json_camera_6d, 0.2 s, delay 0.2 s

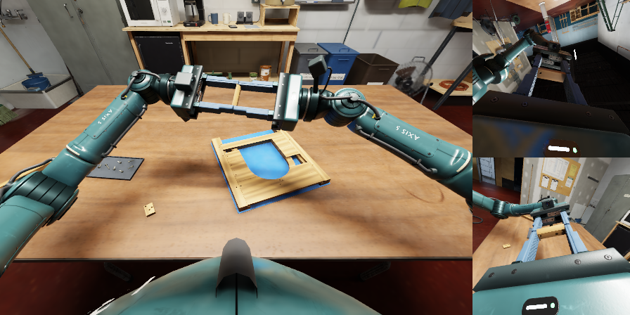R 12 -131 386, -98 -15 15, 19 -94 27, 52. L -11 -135 388, 98 15 -15, 19 -95 26, 52. Base. Head 0 44. Camera 434, 0 -72 -69
{"right": {"position": [0.012, -0.131, 0.386], "rotation": [-0.105, -0.291, -0.951, 0.188, -0.945, 0.269], "gripper": 0.052}, "left": {"position": [-0.011, -0.135, 0.388], "rotation": [0.099, 0.283, 0.954, 0.188, -0.947, 0.262], "gripper": 0.052}, "base": [0.000, 0.000, 0.000], "head": [0.001, 0.767]}

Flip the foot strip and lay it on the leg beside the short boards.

{"right": {"position": [0.012, -0.131, 0.386], "rotation": [-0.105, -0.290, -0.951, 0.188, -0.945, 0.268], "gripper": 0.066}, "left": {"position": [-0.011, -0.135, 0.388], "rotation": [0.100, 0.283, 0.954, 0.186, -0.947, 0.261], "gripper": 0.050}, "base": [0.000, 0.000, 0.000], "head": [0.002, 0.767]}
